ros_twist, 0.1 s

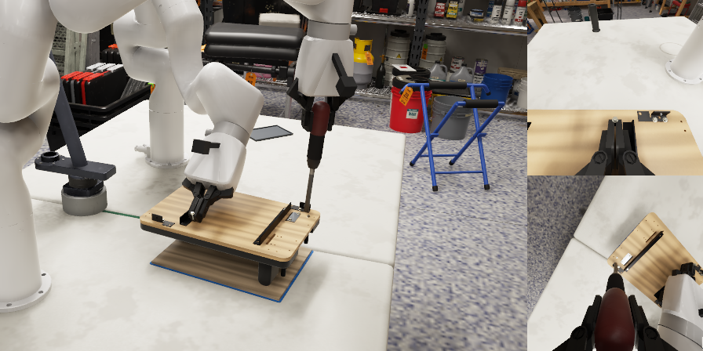R 528 -17 296, -2 -3 -100, -83 -56 3, 34. L 335 -134 124, -10 -77 -63, -99 13 0, 2. Camera 670 -1010 610, -22 89 -40, 96 26 5

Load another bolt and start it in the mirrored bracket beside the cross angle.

right_twist: {linear: {x: 0.000, y: 0.000, z: 0.000}, angular: {x: 0.00, y: 0.00, z: 0.00}}
right_gripper: {position: 0.000}
left_twist: {linear: {x: 0.000, y: 0.000, z: 0.000}, angular: {x: 0.00, y: 0.00, z: 0.00}}
left_gripper: {position: 0.000}
